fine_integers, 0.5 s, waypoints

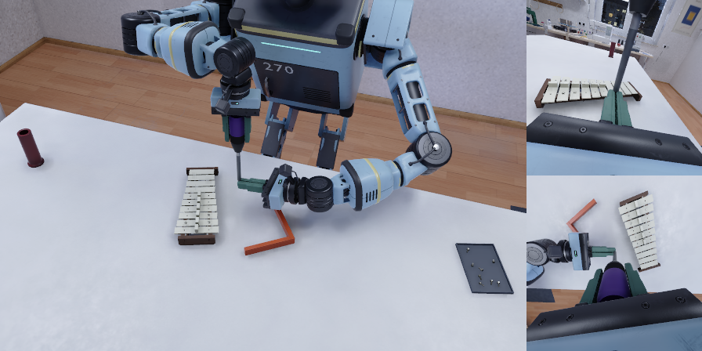R 493 -34 243, 4 1 -100, 26 -96 0, 38. L 491 -25 86, 1 -99 -13, -100 -1 0, 1. Base. Camera 1372 341 965, -70 -25 -67, -33 94 0
49342,-3432,24305,-31097,-4162,-680,3767,49103,-2516,8603,13064,-12986,11504,134,0,0,0

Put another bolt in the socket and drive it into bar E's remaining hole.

49315,-3420,24388,-31127,-4250,-691,146,49051,-2485,8623,13054,-13023,11520,1734,0,55,0
